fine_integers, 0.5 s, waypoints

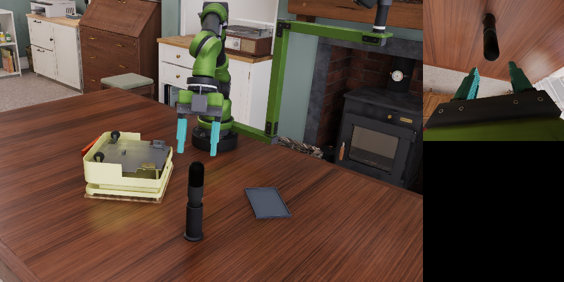R 463 333 994, 31 21 -93, -58 81 -1, 60. Camera 1057 870 1362, -70 -59 -40, -66 75 5
46282,33275,99424,-8502,26366,1561,6032

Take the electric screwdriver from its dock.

46305,33297,95006,-8357,26527,1583,6032
